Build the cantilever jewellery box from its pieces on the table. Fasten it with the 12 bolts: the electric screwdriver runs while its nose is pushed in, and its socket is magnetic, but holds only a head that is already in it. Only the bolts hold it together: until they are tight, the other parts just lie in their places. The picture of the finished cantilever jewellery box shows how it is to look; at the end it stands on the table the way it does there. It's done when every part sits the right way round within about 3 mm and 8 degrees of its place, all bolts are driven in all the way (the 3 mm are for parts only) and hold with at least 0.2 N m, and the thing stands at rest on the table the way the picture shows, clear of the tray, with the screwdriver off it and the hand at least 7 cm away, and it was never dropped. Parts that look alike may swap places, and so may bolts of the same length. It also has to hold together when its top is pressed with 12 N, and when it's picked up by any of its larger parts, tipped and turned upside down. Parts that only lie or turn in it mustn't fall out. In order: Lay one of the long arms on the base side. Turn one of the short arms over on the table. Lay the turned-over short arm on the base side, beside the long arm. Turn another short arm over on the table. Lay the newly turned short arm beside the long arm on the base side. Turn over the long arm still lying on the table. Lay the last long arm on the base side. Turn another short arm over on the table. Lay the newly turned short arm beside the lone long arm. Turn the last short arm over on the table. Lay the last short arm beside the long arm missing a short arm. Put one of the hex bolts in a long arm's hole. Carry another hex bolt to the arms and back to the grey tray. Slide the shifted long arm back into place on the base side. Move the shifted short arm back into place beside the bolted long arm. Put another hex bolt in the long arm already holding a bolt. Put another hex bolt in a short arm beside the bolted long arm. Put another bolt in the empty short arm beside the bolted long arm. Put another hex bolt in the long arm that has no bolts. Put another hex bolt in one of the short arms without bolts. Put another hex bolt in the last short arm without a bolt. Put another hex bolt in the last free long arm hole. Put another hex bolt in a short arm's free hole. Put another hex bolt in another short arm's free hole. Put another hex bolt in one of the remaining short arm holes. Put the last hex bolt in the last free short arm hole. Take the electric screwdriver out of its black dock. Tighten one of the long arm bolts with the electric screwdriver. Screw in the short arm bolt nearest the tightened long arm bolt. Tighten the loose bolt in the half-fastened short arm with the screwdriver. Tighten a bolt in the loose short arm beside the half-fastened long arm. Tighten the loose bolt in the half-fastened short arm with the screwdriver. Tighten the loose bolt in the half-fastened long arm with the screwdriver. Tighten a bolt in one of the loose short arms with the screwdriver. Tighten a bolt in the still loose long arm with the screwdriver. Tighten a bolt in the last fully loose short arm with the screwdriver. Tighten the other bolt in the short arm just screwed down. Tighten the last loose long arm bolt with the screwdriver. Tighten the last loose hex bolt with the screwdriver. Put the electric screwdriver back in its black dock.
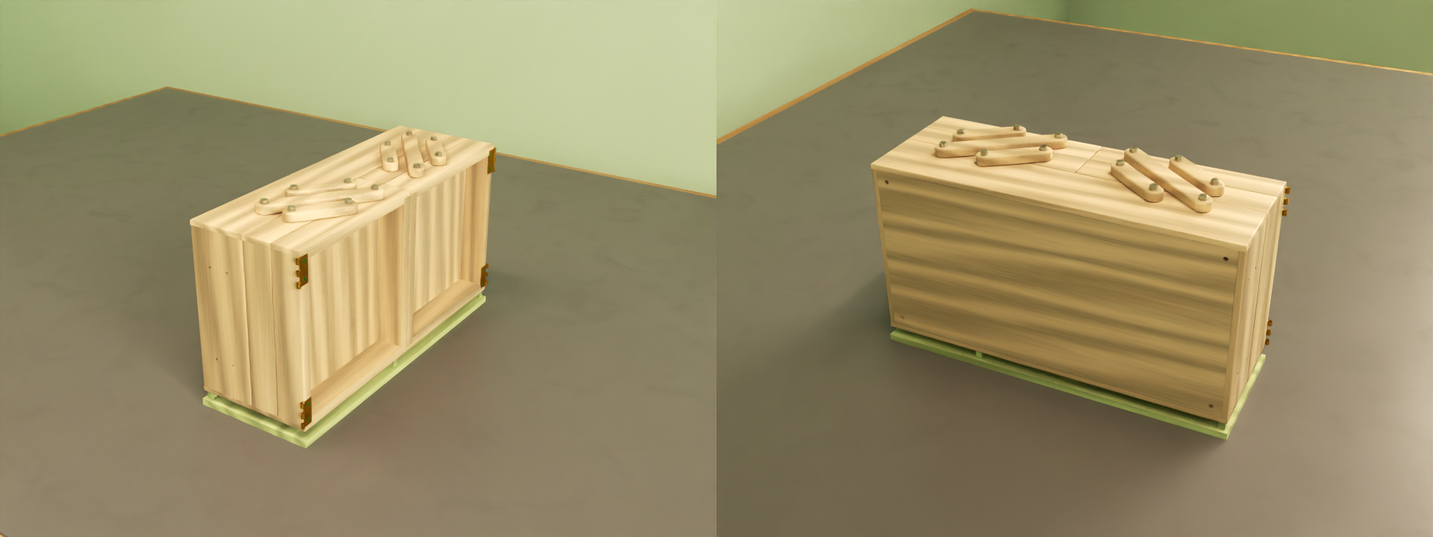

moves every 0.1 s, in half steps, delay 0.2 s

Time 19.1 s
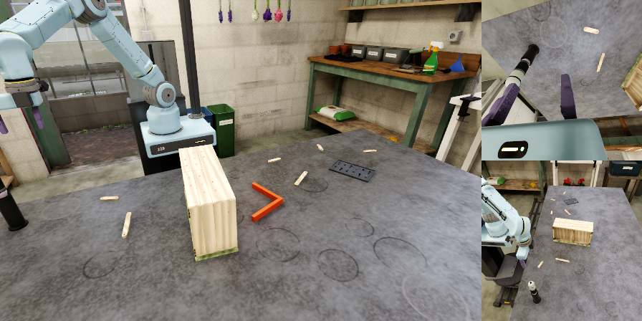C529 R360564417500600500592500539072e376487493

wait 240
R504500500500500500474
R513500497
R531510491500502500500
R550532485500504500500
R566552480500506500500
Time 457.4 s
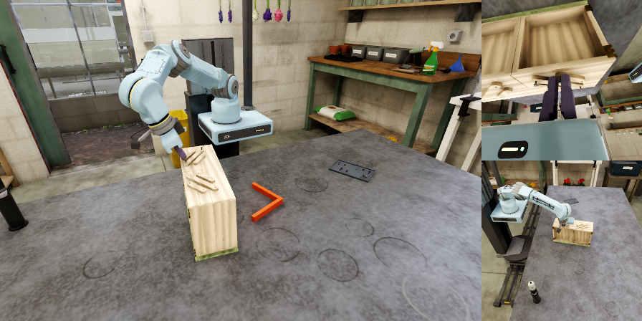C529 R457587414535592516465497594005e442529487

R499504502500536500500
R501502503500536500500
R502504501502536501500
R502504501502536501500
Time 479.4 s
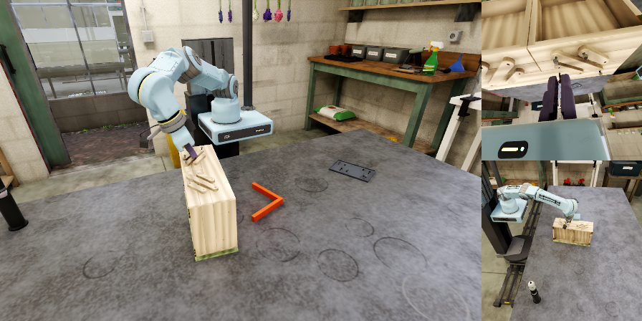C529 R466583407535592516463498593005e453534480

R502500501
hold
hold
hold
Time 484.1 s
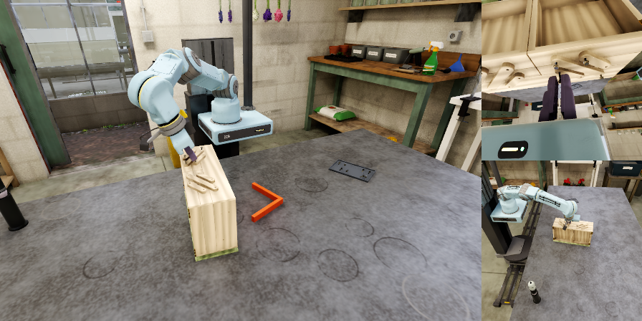C529 R466585407535592516463498593005e452535480

R500500500
R500502500
hold
hold
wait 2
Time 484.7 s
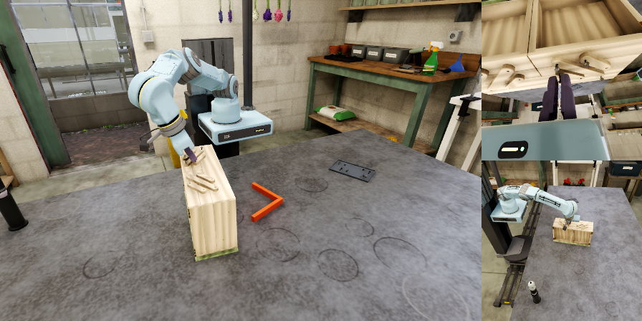C529 R466585407535592516463498593005e452535480

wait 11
R500502500501500498500
R503504499
R504504497
R503504499
R500506500
R498508499
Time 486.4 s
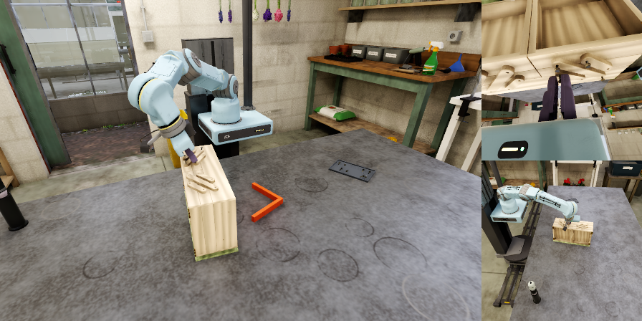C529 R466586407536592516463498593005e452536480

R500506500498506499500
R501506503500520500500
R501504503500532500500
R502504501500536500500e470474523
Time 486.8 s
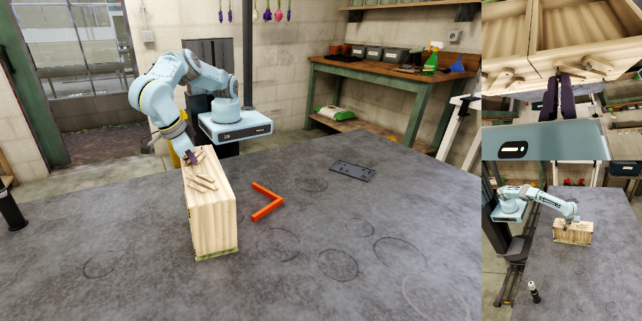C529 R466587407537592514467499594005e450534481

R502504501500536500500
R500502500501534498500
R499502502502534501500
R501502503502536501500
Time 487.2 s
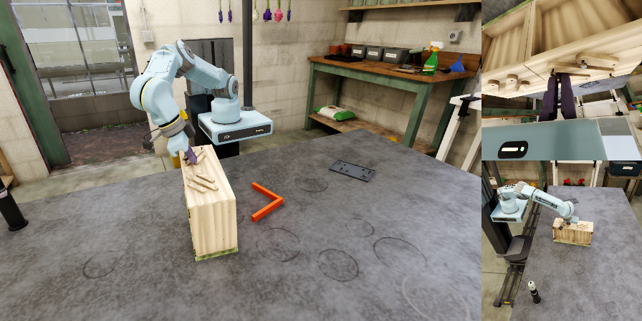C529 R466587407540592503495499600005e445528486

R501502503500536500500
R501502503500536500500
R501502503502536501500
R501504503502534501500
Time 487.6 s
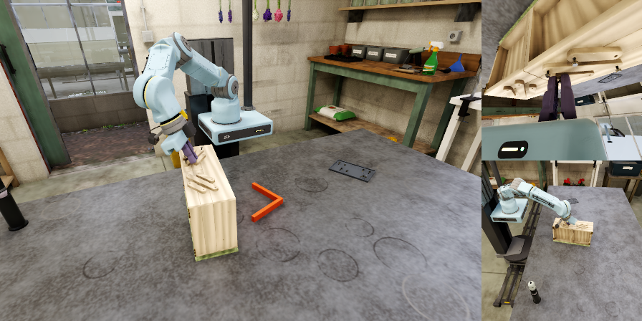C529 R467587407539592492523499597005e443521491

R502504501500534500500
R500504500500534500500
R502504501502536501500
R502504501502536501500
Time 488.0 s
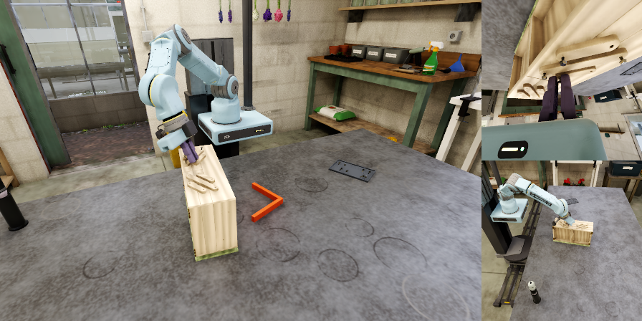C529 R467587407536592483544499590005e444516494

R502504501500534500500
R502504501500534500500
R502504501502534501500
R502502501503536499500
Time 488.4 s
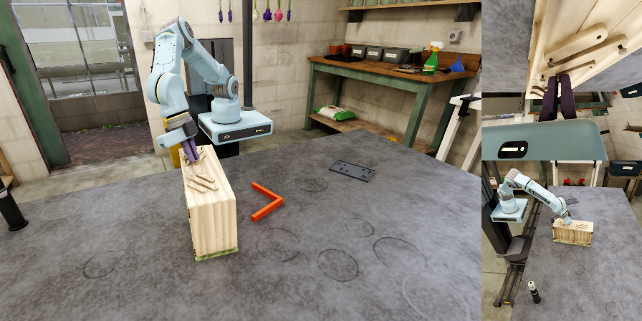C529 R467587407531591474566499575005e447510497

R502502501503536499500
R502502501502536501500
R502502501502528501500
R502502501500514500500
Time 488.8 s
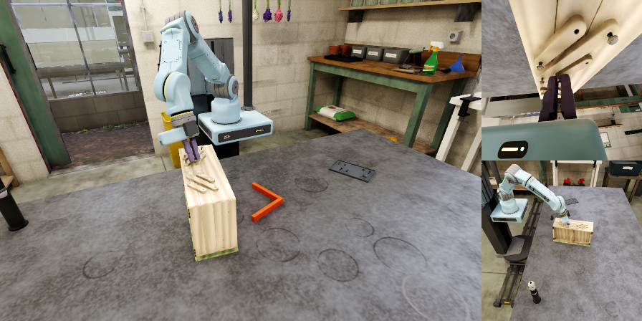C529 R467587407523592467584498555005e453506498

hold
hold
hold
hold
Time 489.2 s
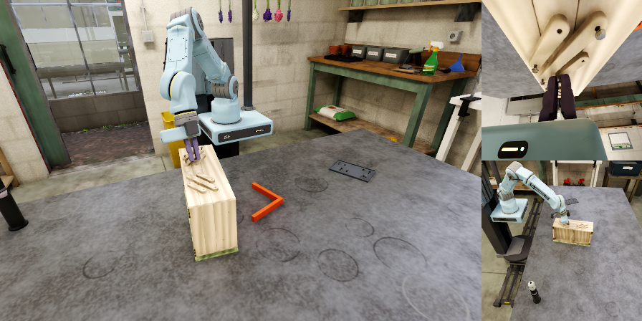C529 R467587407520592465589499546005e455505499

hold
hold
hold
hold
hold
hold
hold
hold
R500500500
R502498501
hold
hold
hold
hold
hold
hold
hold
hold
hold
hold
hold
hold
hold
R502496501
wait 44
R500498500500498500515
R500498500500498500504
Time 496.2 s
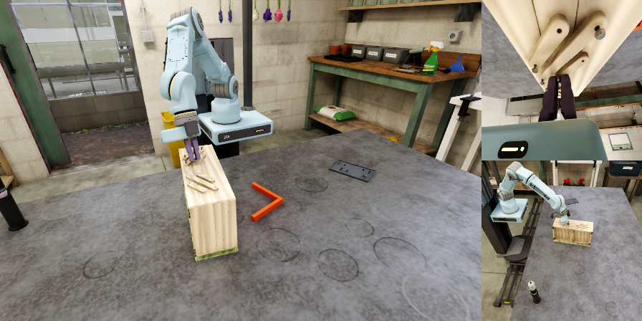C529 R467587407519592465589499546005e455505499

R500498500500500500500
hold
R502496501
R502486501
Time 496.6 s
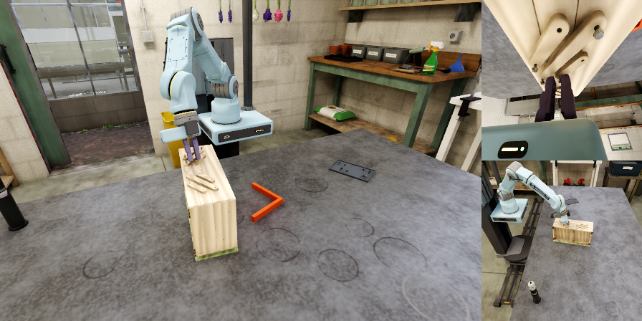C529 R468587407520592465589499546010e455505499

R505474503
R512466506504496502500
R527468514507488504500
R551480524512480506500
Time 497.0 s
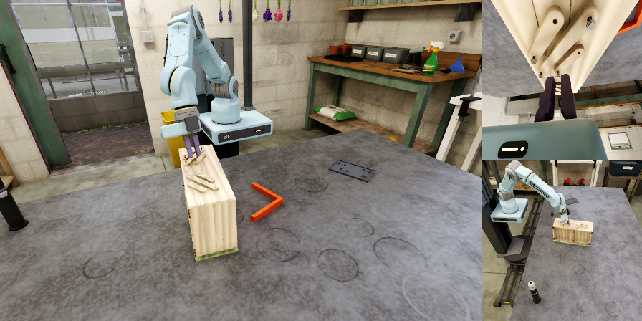C529 R469582408519592466588499547010e456503500

R570488534517474511500
R586494542521468515500
R593496547522464518500
R593494546519462519500
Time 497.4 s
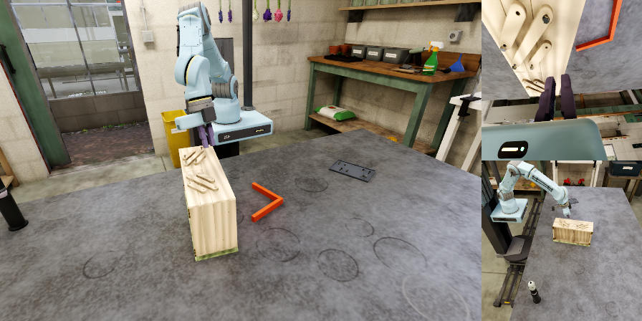C529 R483579415517597481578499563010e465500501

R593492546519462521500
R592494545518462523500
R588498543517462524500
R591498547516462526500
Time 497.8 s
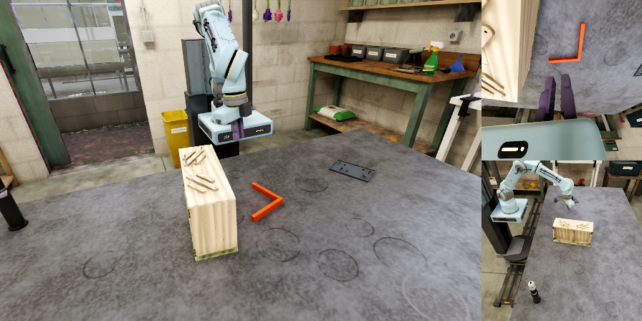C529 R505577426502600499554499584010e478499500

R590498548513462527500
R588496547511462526500
R585498541508466524500
R575498534505470521500
